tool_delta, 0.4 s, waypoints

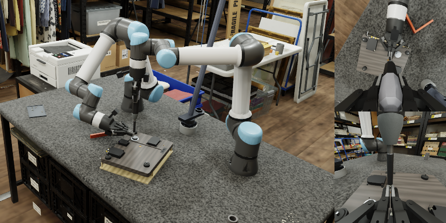R -106 913 1569, 95 22 -23, -24 -1 -97, 2. L -84 708 1565, 0 100 0, 10 0 100, 32. Camera 1032, 4 44 90, 100 -9 0

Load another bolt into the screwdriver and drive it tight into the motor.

R500500500500499500498 L500500498500500526490
